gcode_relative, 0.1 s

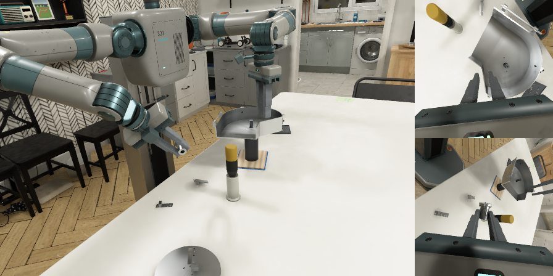R 430 -370 198, 14 66 -74, 69 47 55, 24. L 565 -66 224, 1 0 -100, -83 56 -1, 26. Base. Camera 925 -927 563, -52 74 -42, 83 55 -8

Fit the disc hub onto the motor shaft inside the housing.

T1 G91 G1 X2.3 Y8.7 Z4.7 A3.1 B3.8 C-3.2 S14.2
